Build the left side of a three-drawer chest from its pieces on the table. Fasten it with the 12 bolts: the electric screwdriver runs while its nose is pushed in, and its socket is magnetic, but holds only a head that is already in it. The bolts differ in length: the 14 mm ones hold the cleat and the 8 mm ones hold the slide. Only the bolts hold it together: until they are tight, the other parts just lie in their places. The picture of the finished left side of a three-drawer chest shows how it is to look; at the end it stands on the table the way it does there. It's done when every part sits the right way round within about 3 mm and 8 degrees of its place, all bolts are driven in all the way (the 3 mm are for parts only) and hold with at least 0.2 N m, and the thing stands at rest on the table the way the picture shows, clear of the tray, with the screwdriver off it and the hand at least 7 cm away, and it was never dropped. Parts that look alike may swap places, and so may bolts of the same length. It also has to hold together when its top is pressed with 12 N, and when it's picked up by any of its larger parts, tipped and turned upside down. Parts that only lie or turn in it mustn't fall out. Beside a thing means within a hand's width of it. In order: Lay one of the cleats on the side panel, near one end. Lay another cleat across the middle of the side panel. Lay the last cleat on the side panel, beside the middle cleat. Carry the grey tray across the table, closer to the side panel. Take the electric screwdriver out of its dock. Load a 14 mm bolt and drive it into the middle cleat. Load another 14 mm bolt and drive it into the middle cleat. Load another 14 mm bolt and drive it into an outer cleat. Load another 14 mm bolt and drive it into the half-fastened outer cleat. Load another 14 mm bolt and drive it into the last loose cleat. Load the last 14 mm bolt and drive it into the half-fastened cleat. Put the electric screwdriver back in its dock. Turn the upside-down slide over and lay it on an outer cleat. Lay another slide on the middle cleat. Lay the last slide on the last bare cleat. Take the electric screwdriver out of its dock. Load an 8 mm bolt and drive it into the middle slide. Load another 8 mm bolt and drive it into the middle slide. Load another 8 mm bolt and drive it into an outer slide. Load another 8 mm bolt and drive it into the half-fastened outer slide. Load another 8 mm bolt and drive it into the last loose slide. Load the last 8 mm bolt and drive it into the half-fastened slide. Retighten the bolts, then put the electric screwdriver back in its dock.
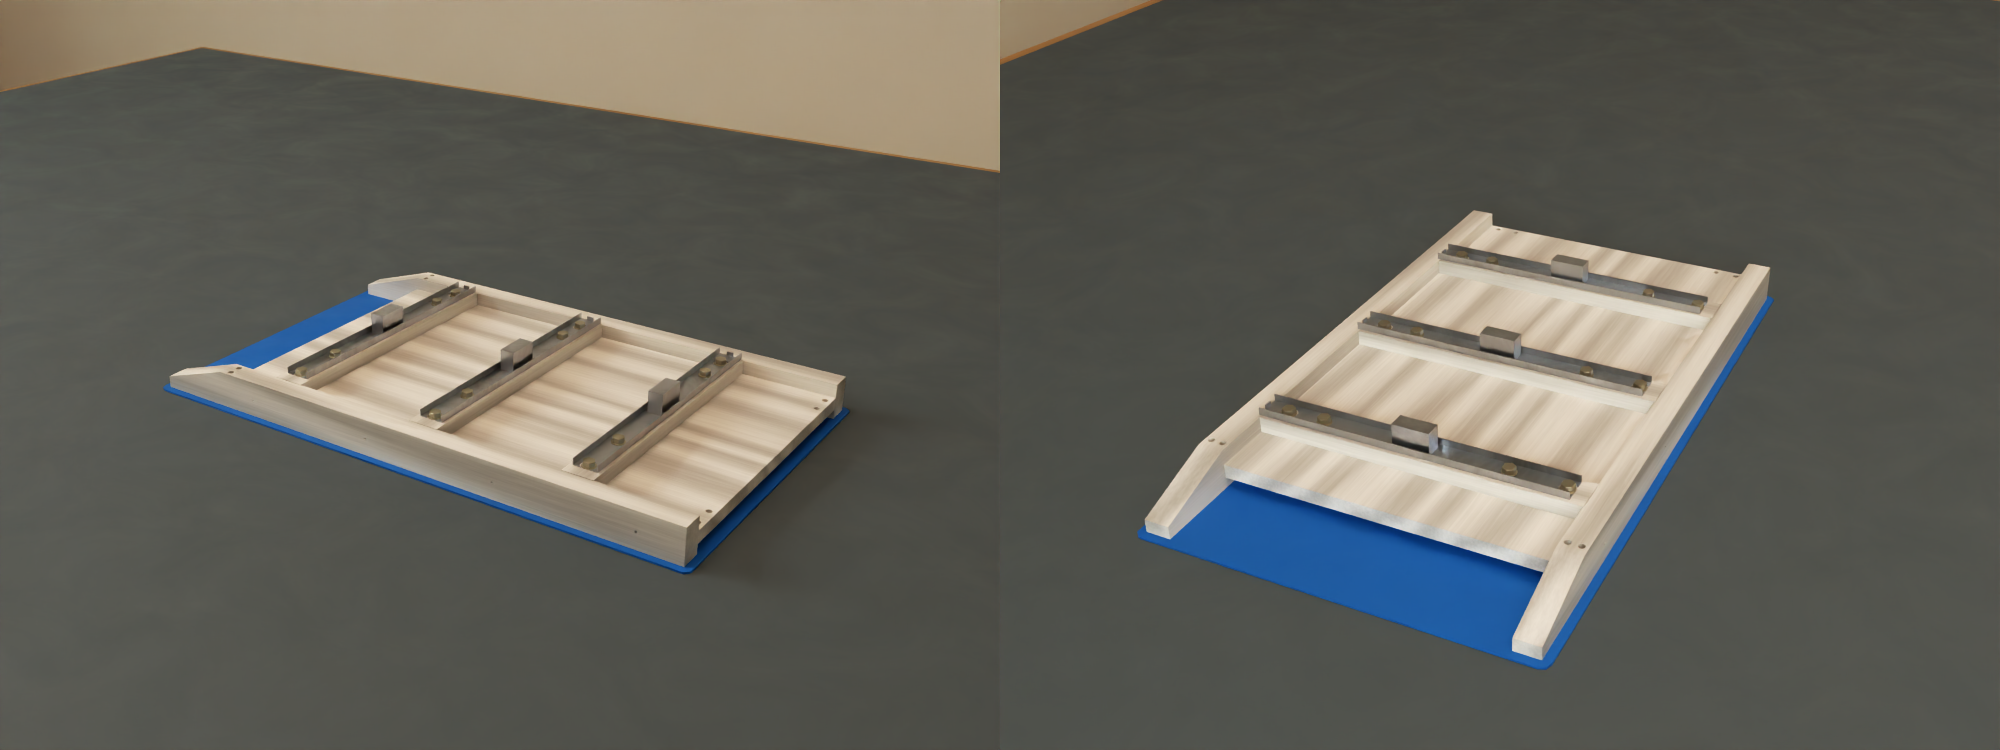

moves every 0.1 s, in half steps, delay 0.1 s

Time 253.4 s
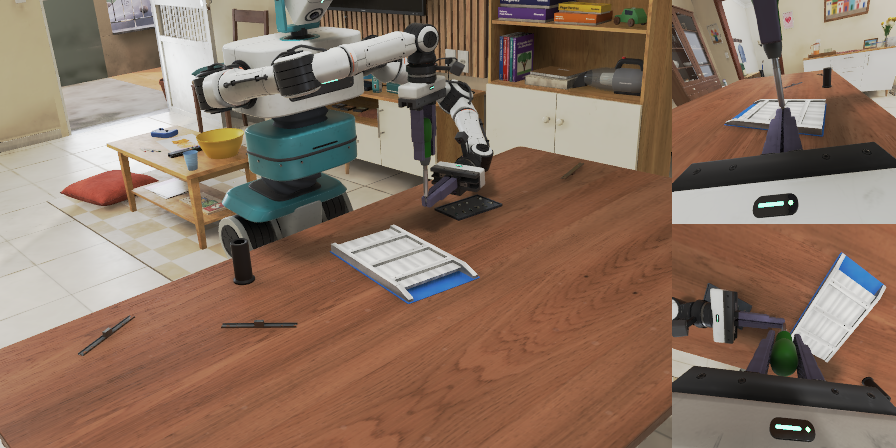C524 R545637650499600498441498419034e477578617 L543665652441512420419500559002e578634775

R497502503
R496502502
R494502501
R497502497
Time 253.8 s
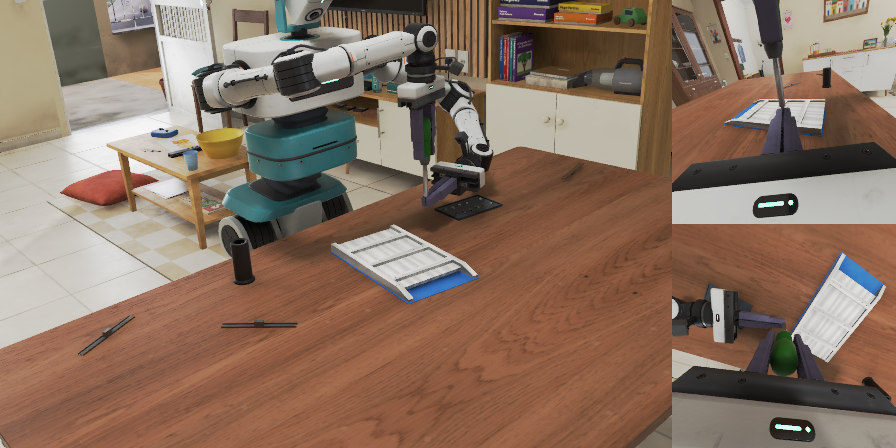C524 R544637651499600498441498419034e477578617 L543665652441512420420500560002e578634775

R498502496
R499502494
R501502496
R503504497
